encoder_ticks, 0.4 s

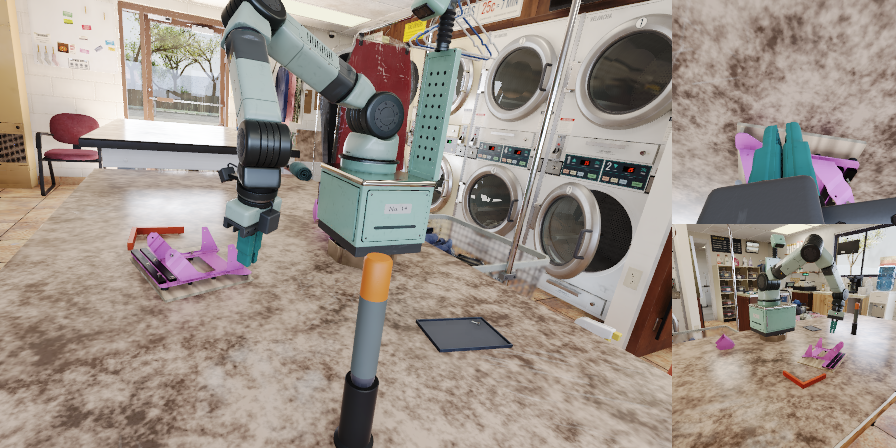R joints -3 60 47 112 -70 58 -34, 361 186 99, 3 -26 -97, 80 58 -13, 6. Camera 500 835 371, -42 -86 -28, -91 41 10
2018,2725,2580,3317,1254,2703,1665,6

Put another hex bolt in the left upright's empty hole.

2017,2736,2458,3326,1150,2688,1885,0
